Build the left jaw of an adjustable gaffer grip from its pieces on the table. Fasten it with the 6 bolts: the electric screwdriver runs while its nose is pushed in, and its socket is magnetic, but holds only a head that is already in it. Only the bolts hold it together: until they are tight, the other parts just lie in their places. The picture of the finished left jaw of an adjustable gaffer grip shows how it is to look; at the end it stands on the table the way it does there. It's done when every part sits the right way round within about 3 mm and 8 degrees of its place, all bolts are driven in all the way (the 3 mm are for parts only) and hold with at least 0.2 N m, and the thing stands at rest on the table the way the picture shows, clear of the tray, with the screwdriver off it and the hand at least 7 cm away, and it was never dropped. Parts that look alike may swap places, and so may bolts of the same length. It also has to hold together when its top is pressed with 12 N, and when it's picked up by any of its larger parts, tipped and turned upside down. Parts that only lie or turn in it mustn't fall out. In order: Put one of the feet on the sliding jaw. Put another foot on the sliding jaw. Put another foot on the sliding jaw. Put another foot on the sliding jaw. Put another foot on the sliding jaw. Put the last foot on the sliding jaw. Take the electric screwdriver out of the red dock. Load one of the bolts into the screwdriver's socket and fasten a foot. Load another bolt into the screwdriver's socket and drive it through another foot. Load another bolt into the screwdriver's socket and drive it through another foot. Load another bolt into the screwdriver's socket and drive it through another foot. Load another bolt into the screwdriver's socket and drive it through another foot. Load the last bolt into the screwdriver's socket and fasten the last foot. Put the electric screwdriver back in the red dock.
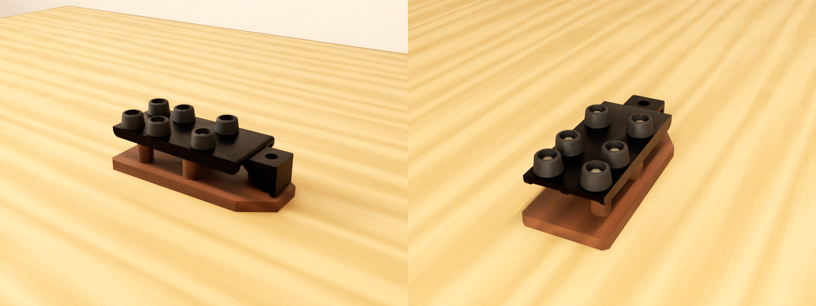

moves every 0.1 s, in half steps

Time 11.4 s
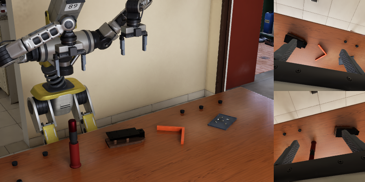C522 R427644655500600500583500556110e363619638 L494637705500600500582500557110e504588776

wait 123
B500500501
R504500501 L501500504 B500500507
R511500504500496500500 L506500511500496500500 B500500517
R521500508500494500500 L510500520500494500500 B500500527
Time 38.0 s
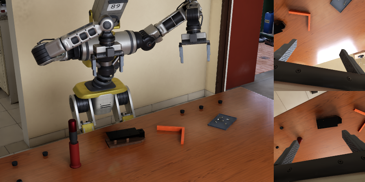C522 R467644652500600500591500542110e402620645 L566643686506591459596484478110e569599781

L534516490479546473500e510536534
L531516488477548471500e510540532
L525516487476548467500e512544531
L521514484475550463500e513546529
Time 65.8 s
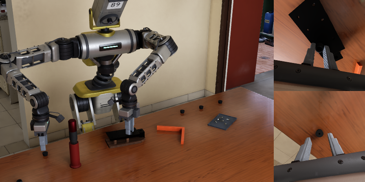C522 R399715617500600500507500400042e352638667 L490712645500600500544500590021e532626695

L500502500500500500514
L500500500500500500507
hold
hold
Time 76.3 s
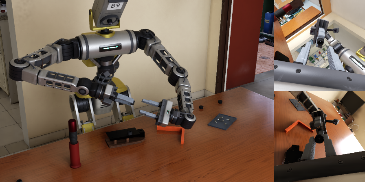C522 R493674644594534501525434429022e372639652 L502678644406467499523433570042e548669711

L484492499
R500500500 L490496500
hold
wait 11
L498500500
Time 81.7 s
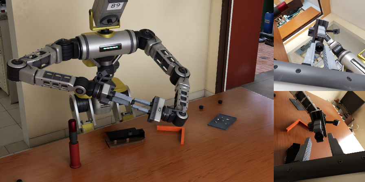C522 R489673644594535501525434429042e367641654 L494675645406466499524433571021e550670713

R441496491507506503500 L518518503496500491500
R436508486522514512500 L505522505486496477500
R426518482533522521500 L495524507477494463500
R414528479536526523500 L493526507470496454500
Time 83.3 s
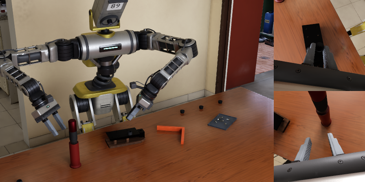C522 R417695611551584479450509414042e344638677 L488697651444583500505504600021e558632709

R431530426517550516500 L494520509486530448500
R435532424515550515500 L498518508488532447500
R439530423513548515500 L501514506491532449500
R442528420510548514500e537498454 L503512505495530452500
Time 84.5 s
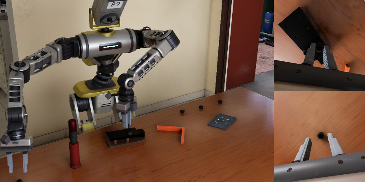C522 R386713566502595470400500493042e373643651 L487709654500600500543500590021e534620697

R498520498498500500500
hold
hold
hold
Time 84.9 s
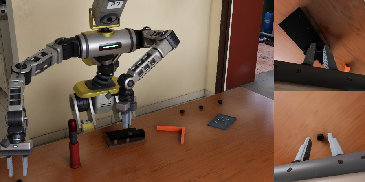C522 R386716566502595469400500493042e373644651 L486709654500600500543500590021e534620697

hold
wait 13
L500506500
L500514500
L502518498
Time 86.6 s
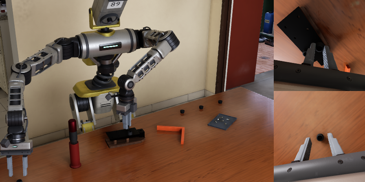C522 R386716566502595469400500493042e373644651 L487711654500600500543500590021e534621696

L502516498
L502510500
L500504500500500500514
L500502500500500500507
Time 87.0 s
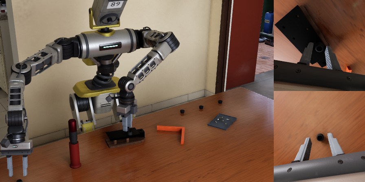C522 R386716566503595469400500493042e373644651 L487712654500600500543500590035e534622696

hold
hold
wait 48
R500506500
R500516500
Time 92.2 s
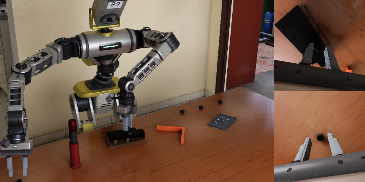C522 R386716566502595469400500493042e373644651 L487712654500600500543500590028e534622696

R502526500
R502530500
R502528500
R500522500
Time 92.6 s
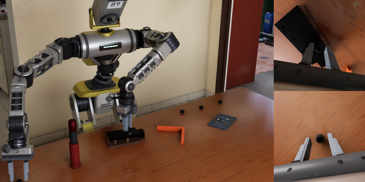C522 R387722566503595469400500493042e375647651 L487712654500600500543500590028e534622696

R500514500
hold
R500500500
R500498500500500500475
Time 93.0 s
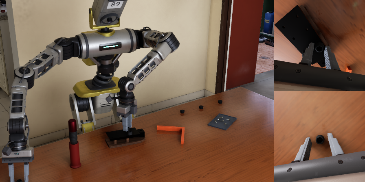C522 R387724566503595469400500493042e376648651 L487712654500600500543500590028e534622696

hold
hold
R500500500
hold
R500500500500500500495
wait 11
L500498500
R500488500 L502488500
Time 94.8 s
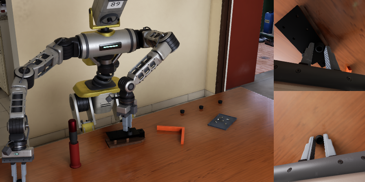C522 R387724566503595469400500493022e376648651 L487712654500600500543500590028e534622696

R500472502 L502474502500500500514
R499460516500494502500 L510464510500498500500
R501460535502488502500 L520460522500494500500
R505464560506478503500 L541472539500488500500
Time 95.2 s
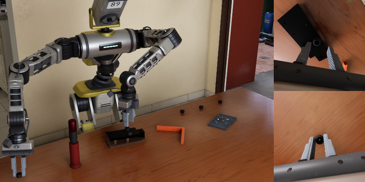C522 R387716569503595469401499489022e369643654 L489705656500600500542500591042e537617699

R508470585507468503500 L561490555500480500500
R507472599507462503500 L573500565500476500500e562470549
R507474603507460503500 L575500567500476500500
R510478604507458503500 L575500565500478500500
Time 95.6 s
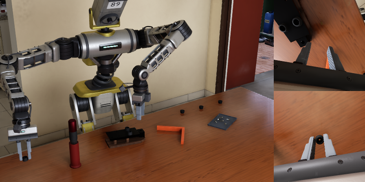C522 R388710589507597475407497463022e353639666 L504704669500600499526501596042e551610709

R517478603508456502500 L575502563502478500500e571500565
R525480601508456502500 L577500564502478500500e581524577
R534482600508456502500 L577500564502476498500e581536587
R547484597506456501500 L577500564500474498500e573536596
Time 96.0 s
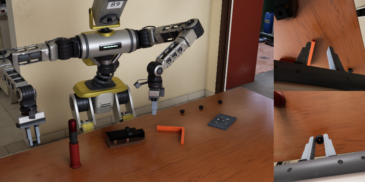C522 R393706611512598483424498435022e344637677 L521704683500600500509500600042e567614726

R556486590506456499500 L577500566500474500500e565540606
R568492582504458499500 L577500568500476500500e556542613
R575496574504458499500 L575502567502476498500e543544614
R585500565504458499500 L571502565502476498500
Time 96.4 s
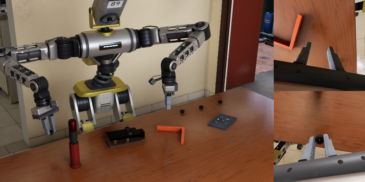C522 R407703629517598490448500415022e343636679 L537704698500600499490501600042e580623750

R593502557503458496500 L571504567500476500500e516544619
R600500544503458494500 L573506567500474500500
R604498532503456494500 L577508566502474498500
R608500519501456494500 L575508563502476498500
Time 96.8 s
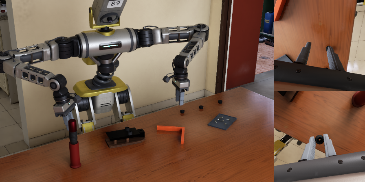C522 R429703639521598498478503403022e351637668 L553705712500600500472500596042e581631776

R610502509499458494500 L575508565500478500500
R612500501500460492500e582504432 L575508567500478500500
R609500497500460492500 L575510567500478498500
R604498490498462491500 L573510563500476498500
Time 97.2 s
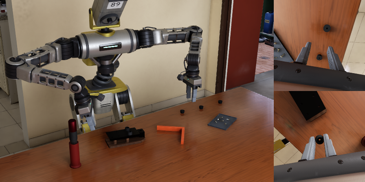C522 R453704640525597505509503400022e369639653 L569707727500600500456500590042e575639798

R598498490498464491500 L572510561500476500500
R579508493497470493500 L558520548502482500500
R558518495499478494500 L539530532502490498500
R533522496 L519532516500496498500
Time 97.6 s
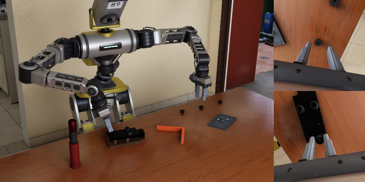C522 R470705638528595510532501405022e384641646 L582711737500600500444500583042e569641806

R513522498498498498500 L505528507
R500514498 L500516500
R498506500500500500500 L500506498
hold
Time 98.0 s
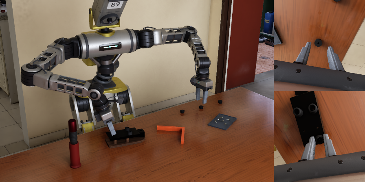C522 R472709638529595510533500405022e386643646 L583715738500600500444500583042e569641806

hold
hold
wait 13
R500508498
R498518498
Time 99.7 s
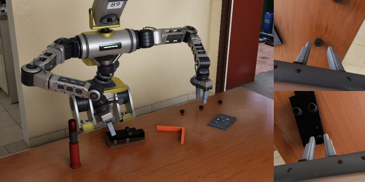C522 R472710638529595510533500405022e386643646 L583715738501600500444500583042e570641806

R498522500
R498518500
R500512500
R500506500500500500515
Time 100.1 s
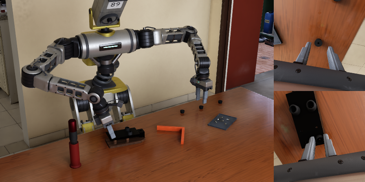C522 R471713638529595510533500405026e386645646 L583715738501600500444500583042e570641806

R500504500500500500506
hold
hold
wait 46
L500504500
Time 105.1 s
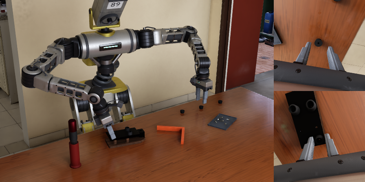C522 R471713638529595510533500405028e386645646 L583715738501600500444500583042e570641806

L500514498
L503524496
L503528496
L500526498
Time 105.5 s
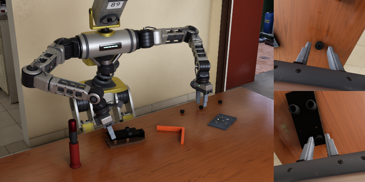C522 R471713638529595510533500405028e386645646 L583720737500600500444500583042e571640804

L500522500
L502514502
L502506500
hold
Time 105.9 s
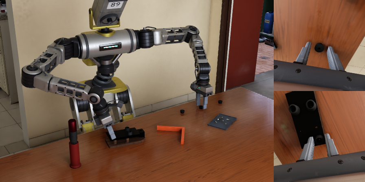C522 R471713638529595510533500405028e386645646 L583723737500600500444500583042e572640803

hold
L500500500500500500477
hold
hold
hold
hold
L500500500500500500496
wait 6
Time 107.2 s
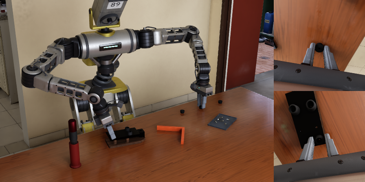C522 R471713638529595510533500405028e386645646 L583723737500600500444500583022e572640803

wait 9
R500496500 L500494500
R500480500 L498480498
R500462502500500500514 L493466495500500502500
R499452506 L480458486497500507500
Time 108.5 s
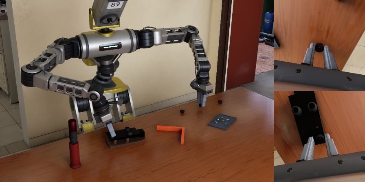C522 R471709638529595510533500405032e385643646 L583719737500600500444500583022e571640804

R500452510505506495500e485476503 L461458472493500513500
R504466513518518483500 L440462452492502519500
R506478511530530471500 L424466439489504524500
R506484511537536466500 L417468433486504528500
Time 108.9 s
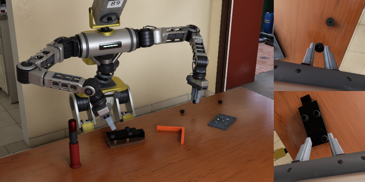C522 R472701640542589517521509403042e379642648 L571711727487599494445498584022e573638800

R508480514541536465500 L417466433484504528500
R507478516545534468500 L419464433487504526500
R505478515547530468500 L419464433487504526500
R503478517548528471500 L419464433484504528500
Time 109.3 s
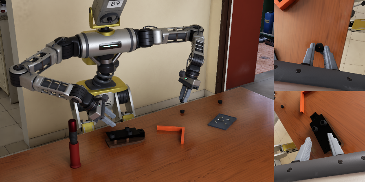C522 R473696643567568529502538407042e370647654 L553703713468593485449496586022e577636791

R501478518552524471500 L420462431482504529500
R501476518554520472500 L418464431484502530500
R501474516556518474500 L418464431484502530500
R503474517556516474500 L417464435482502529500
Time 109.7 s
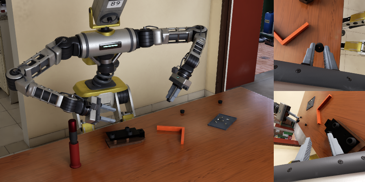C522 R473691647584539538499571430042e365654659 L535695698448582476452495587022e581634780

R501474516558512475500 L418462437482502529500e509490443
R499474516560508475500 L421462436483504527500
R501472515558504475500 L423460434483502527500
R502476513558498475500 L421462434483502527500
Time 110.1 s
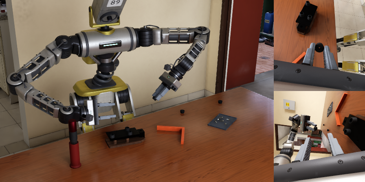C522 R473686651591505542511593466042e364660663 L517687684432566468455496589022e582633766

R500476510560496475500 L421460434483502525500e498506428
R498480508558492476500e516540501 L423460432483502525500
R500480508549490479500 L425460435483500525500e491520431
R509476516533492486500 L429462437483500527500
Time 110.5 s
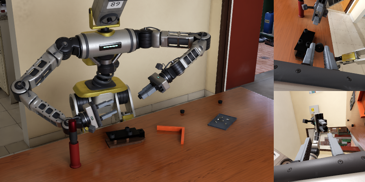C522 R473681652587472541528596507042e368669663 L500678670420548463457498590022e581636751

R516474521518496493500 L434464442483500523500
R521482518 L441482456491500517500
R518490510 L453496467495500507500
R511496504 L465504479
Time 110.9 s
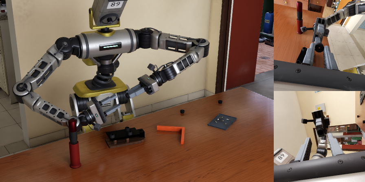C522 R477677656585466540531594515042e370671663 L487673660415535460457500590022e577641738

L478506488
hold
hold
hold
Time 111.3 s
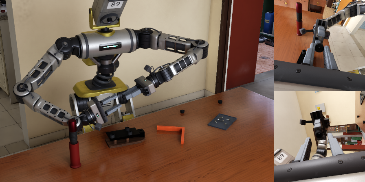C522 R478677656585466540531594515042e370671663 L484674659415535460457500590022e576642735

hold
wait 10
R506498503
R513494507
R518490510
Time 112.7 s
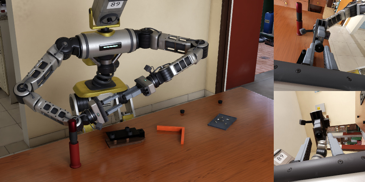C522 R479676657585466540531594515042e370671663 L484674659415535460457500590022e576642736

R520488512
R518490512
R515494509
R509498504
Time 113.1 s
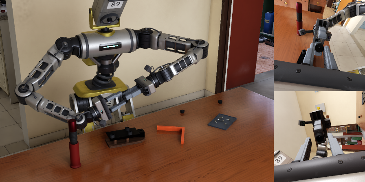C522 R483674659585466540531594515042e372672662 L484674659415535460457500590022e576642736

hold
hold
R500500500500500500475
hold
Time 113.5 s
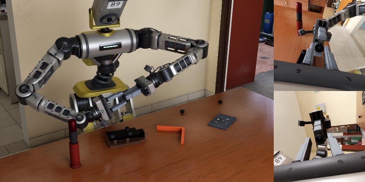C522 R483674659585466540531594515028e372672662 L484674659415535460457500590022e576642736

hold
hold
hold
L500502500
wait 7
L500500500500500500520
hold
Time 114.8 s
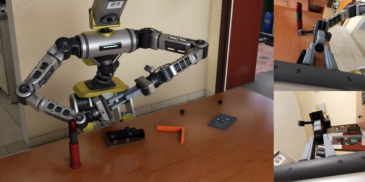C522 R483674659585466540530594515021e372672662 L484674659415534460457500590022e576642736

hold
hold
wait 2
L504498503
L515494509
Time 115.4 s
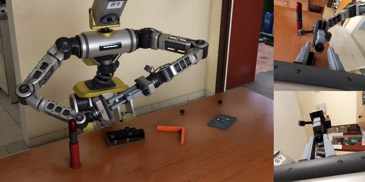C522 R483674659585466540531594515021e372672662 L484674659415534460457500590042e576642736

R496502497 L528490516
R486508489 L540492524500500498500
R479516484496502501500 L549500532498504491500
R485522483482504507500 L553514541492516476500e514478543
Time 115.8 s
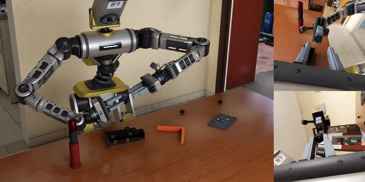C522 R481676657585467540530594514021e371671663 L492673664416537460458502591042e579641745

R495524485469506512500 L555528551491524464500
R500524488455506520500 L562538561490528459500
R502520492447506522500 L569542566490532459500
R503520493442504524500 L572546571490536459500
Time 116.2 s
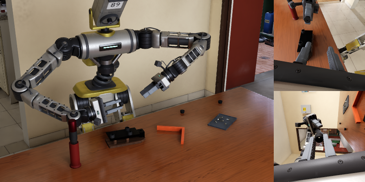C522 R480681655590491543518597483021e368665661 L506680677422557473480519596042e582636755

R502524490442500525500 L571548573492538458500e504484544
R502524488442496525500 L571548573494540458500
R502526490440490525500 L573546573493544460500
R502528488442488525500 L575548574495546462500
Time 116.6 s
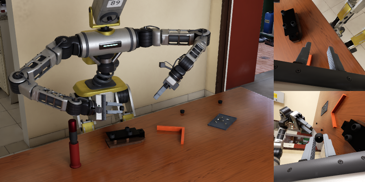C522 R481686653587527542503582443021e368655657 L521690692437577489515526595042e582634764

R501526486444484526500 L576544572499548465500
R499526485446480526500 L578542572500548467500
R499524485446478528500 L578542572502548468500
R498524487448474529500 L576542572504548470500
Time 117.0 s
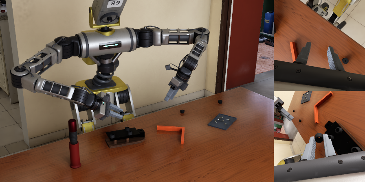C522 R481692649573559535500552414021e373647652 L538699708457590507553518583042e582635771

R497524485452472529500 L574540569505548473500
R497524483453470532500 L569538564509546475500
R497522483455466532500 L557536554510542480500
R495520485459464533500e559462477 L541538539507528487500
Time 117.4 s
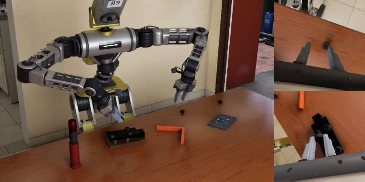C522 R480697646549584524513520403021e383639647 L553707721479595523579503561042e581636776

R493518484463462536500 L526538525503514494500e499502506
R492514486465460536500e568466485 L512530512
R494514489468460537500 L504522503e502496492
R491518492472460537500
